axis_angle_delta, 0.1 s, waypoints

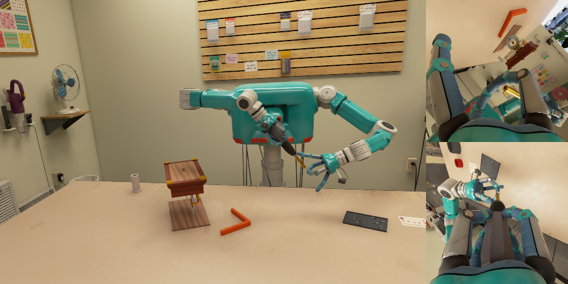R 460 37 309, -2 62 -78, -71 -56 -43, 25, tips 0 -20 122, 20 0 122, 0 19 123, -18 0 122. L 462 135 171, 0 -91 -42, 100 0 1, 0, tips 0 5 111, 88 0 115, 0 -5 111, -88 0 116. Base. Camera 1654 -11 643, -95 -19 -27, -17 98 -7

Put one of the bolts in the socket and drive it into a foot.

right position: 0.0 0.4 -0.6; rotation: 0.15 -0.83 -0.53 0.1; gripper: 1.0; thumb: 0.1 2.4 -1.4; index: -3.4 -0.1 -2.3; middle: 0.3 -3.6 -2.7; ring: 3.2 -0.1 -2.2
left position: -0.1 0.0 0.0; thumb: 0.0 -0.1 -0.1; index: 0.2 0.0 0.0; middle: 0.0 0.2 -0.1; ring: -0.4 0.0 -0.3
base: 0.1 0.0 0.0
